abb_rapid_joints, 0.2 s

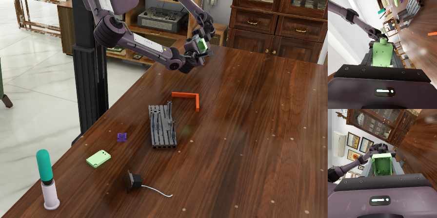R joints 56 47 -92 87 3 50 -63, 489 -5 257, 0 100 1, 50 1 -87, 50. L joints 36 46 -63 89 -28 46 95, 465 7 243, 1 -100 0, 50 1 -87, 50. Torso joints 809. Base. Camera 844 -1480 873, -28 79 -54, 93 36 4
T_ROB_R: MoveAbsJ [55.6,46.9,-91.6,87.3,3.0,50.1,-63.4], vmax, fine, tool0;
T_ROB_R: g_MoveTo 49.6;
T_ROB_L: MoveAbsJ [35.7,45.6,-62.6,89.3,-27.8,45.9,95.4], vmax, fine, tool0;
T_ROB_L: g_MoveTo 49.5;
Set_torso [808.9];
Set_base [0.0,0.0,0.0];

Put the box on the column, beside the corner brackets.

T_ROB_R: MoveAbsJ [55.6,46.9,-91.7,87.2,3.0,50.0,-63.5], vmax, fine, tool0;
T_ROB_R: g_MoveTo 39.8;
T_ROB_L: MoveAbsJ [35.7,45.6,-62.6,89.4,-27.8,45.9,95.5], vmax, fine, tool0;
T_ROB_L: g_MoveTo 63.5;
Set_base [0.1,0.0,0.0];
